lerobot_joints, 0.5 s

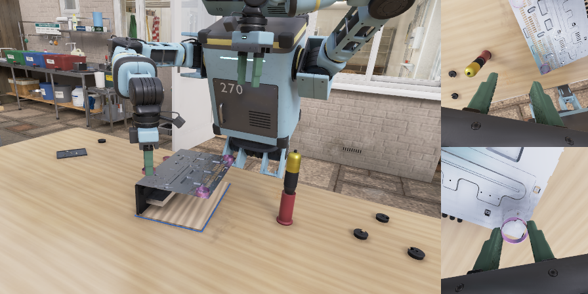R joints 113 16 -105 75 -85 76 -77, 561 -81 151, 0 0 -100, 71 70 0, 36. L joints 153 33 -109 112 -56 83 41, 397 126 391, 0 0 -100, -50 -87 0, 48. Torso joints 451. Base. Camera 1105 397 480, -84 -41 -35, -45 89 5
{"right_j1.pos": 112.8, "right_j2.pos": 16.5, "right_j3.pos": -105.2, "right_j4.pos": 75.1, "right_j5.pos": -84.6, "right_j6.pos": 76.3, "right_j7.pos": -76.8, "right_grip.pos": 33, "left_j1.pos": 153.1, "left_j2.pos": 32.7, "left_j3.pos": -108.9, "left_j4.pos": 111.9, "left_j5.pos": -55.6, "left_j6.pos": 83.4, "left_j7.pos": 41.5, "left_grip.pos": 44, "t1.pos": 451.3, "forward.pos": 0.0, "left.pos": 0.0, "turn_left.pos": 0.0}

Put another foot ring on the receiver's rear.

{"right_j1.pos": 112.0, "right_j2.pos": 16.2, "right_j3.pos": -105.4, "right_j4.pos": 74.5, "right_j5.pos": -84.9, "right_j6.pos": 75.8, "right_j7.pos": -77.6, "right_grip.pos": 0, "left_j1.pos": 153.1, "left_j2.pos": 32.7, "left_j3.pos": -108.9, "left_j4.pos": 111.9, "left_j5.pos": -55.6, "left_j6.pos": 83.4, "left_j7.pos": 41.4, "left_grip.pos": 44, "t1.pos": 451.4, "forward.pos": -0.1, "left.pos": -0.2, "turn_left.pos": 0.0}
